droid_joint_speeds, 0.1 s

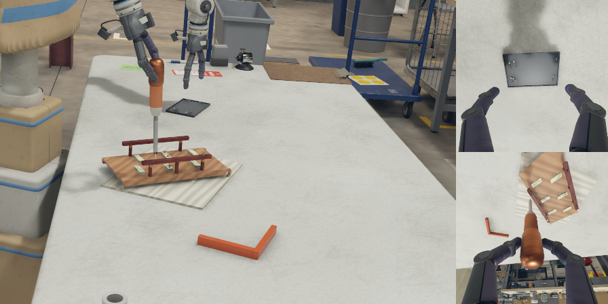R joints 114 39 -103 109 -72 -5 63, 481 -239 281, 43 9 -90, -14 99 3, 29, tips 0 -24 145, 0 22 146. L joints 88 52 -103 93 -74 -3 38, 388 384 99, 0 0 -100, 6 100 0, 114, tips 0 66 146, 0 -65 147. Torso joints 523. Base. Camera 1027 -1787 739, -21 91 -36, 96 26 9

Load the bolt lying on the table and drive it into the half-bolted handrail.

[0.00, 0.00, 0.00, 0.01, 0.00, 0.00, 0.01, 0.89, 0.000, 0.000, 0.000, 0.000, 0.000, 0.000, 0.00, 0.00, 0.00, 0.00, 0.00, 0.00, 0.00, 0.10, 0.000, 0.000, 0.000, 0.000, 0.000, 0.000, 0.000, 0.000, 0.000, 0.00]
